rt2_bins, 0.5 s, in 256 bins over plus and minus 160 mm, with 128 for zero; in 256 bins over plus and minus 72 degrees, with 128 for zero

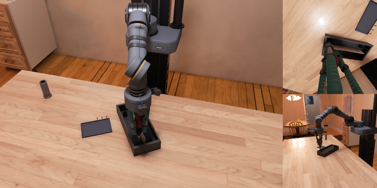R 668 134 151, 1 0 -100, 0 -100 0, 32. Base. Camera 1294 323 886, -74 -21 -64, -27 96 -1

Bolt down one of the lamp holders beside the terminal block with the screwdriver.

0 126 127 127 128 128 128 255 128 128 128
